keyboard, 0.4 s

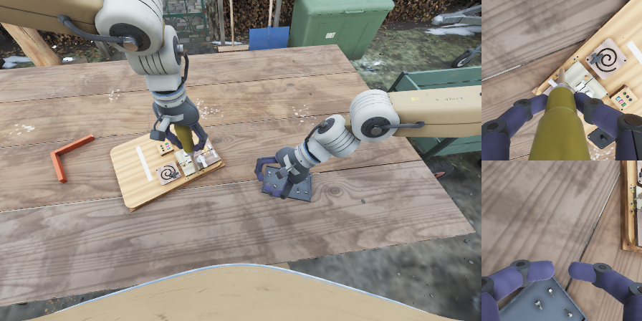R 57 511 251, -59 80 -6, -54 -33 78, 12, tips 0 -15 129, 0 14 130. L -132 405 305, -1 100 -1, -98 0 19, 22, tips 0 19 146, 0 -20 146. Base. Head 0 57. Camera 573, 0 84 54, 100 0 0

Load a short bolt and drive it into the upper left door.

R> d30 f14 w15 i8 q13 l19 x1 L> f1 x15
